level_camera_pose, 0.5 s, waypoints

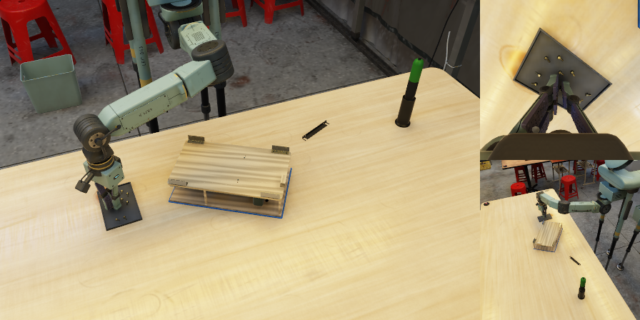R -366 933 843, 0 100 0, 84 0 -54, 6. Base. Camera 1713, -2 68 73, 100 3 0
R409733461500600500584500446006 B500500500

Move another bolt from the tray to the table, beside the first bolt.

R409729461500600500581500441000
